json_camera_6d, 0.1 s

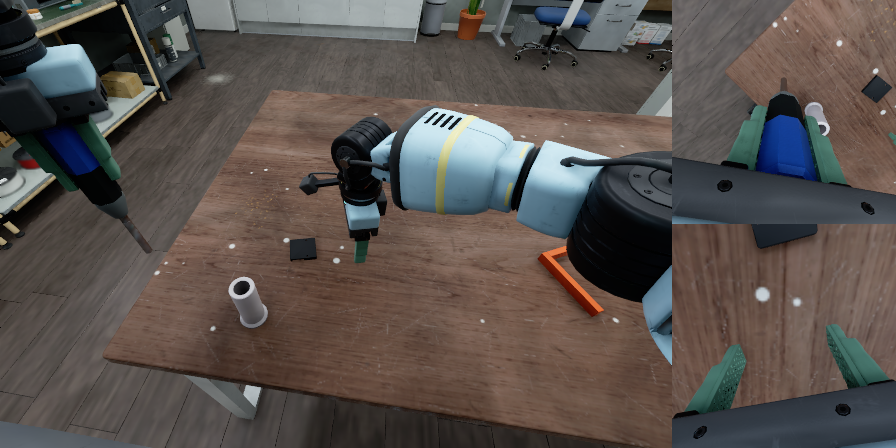R 40 30 589, 0 66 75, -12 -74 66, 76. L -284 -59 348, 0 67 74, 88 -35 31, 33. Base. Head 8 48. Camera 1266, 0 -67 -74
{"right": {"position": [0.040, 0.030, 0.589], "rotation": [-0.993, 0.089, -0.074, -0.115, -0.742, 0.660], "gripper": 0.076}, "left": {"position": [-0.284, -0.059, 0.348], "rotation": [-0.467, -0.659, 0.589, 0.884, -0.346, 0.313], "gripper": 0.033}, "base": [0.000, 0.000, 0.000], "head": [0.138, 0.839]}

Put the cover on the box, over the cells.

{"right": {"position": [0.040, 0.030, 0.588], "rotation": [-0.993, 0.088, -0.074, -0.115, -0.742, 0.660], "gripper": 0.076}, "left": {"position": [-0.283, -0.060, 0.346], "rotation": [-0.467, -0.660, 0.589, 0.884, -0.346, 0.314], "gripper": 0.000}, "base": [-0.003, 0.026, 0.000], "head": [0.138, 0.839]}
